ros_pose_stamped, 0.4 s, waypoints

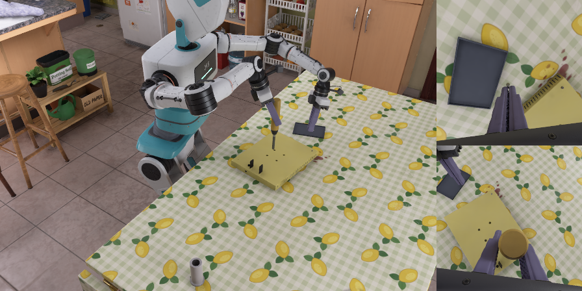R 458 -41 270, 36 18 -91, 46 -89 0, 31. L 550 256 57, -10 -26 -96, 53 -83 17, 2. Base. Camera 769 -1335 1153, -31 73 -61, 92 39 -2
right_pose: {position: {x: 0.4581, y: -0.0409, z: 0.2696}, orientation: {x: -0.951, y: -0.230, z: -0.202, w: 0.047}}
right_gripper: {position: 0.0311}
left_pose: {position: {x: 0.5496, y: 0.2558, z: 0.0569}, orientation: {x: 0.953, y: 0.270, z: -0.083, w: 0.112}}
left_gripper: {position: 0.0016}
base: {forward: 0.0000, left: 0.0000, turn_left: 0.000}

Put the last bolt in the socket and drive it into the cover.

right_pose: {position: {x: 0.4574, y: -0.0373, z: 0.2599}, orientation: {x: -0.951, y: -0.230, z: -0.203, w: 0.048}}
right_gripper: {position: 0.0001}
left_pose: {position: {x: 0.5145, y: 0.1699, z: 0.0648}, orientation: {x: 0.970, y: 0.030, z: 0.048, w: 0.235}}
left_gripper: {position: 0.0000}
base: {forward: 0.0001, left: 0.0000, turn_left: 0.000}
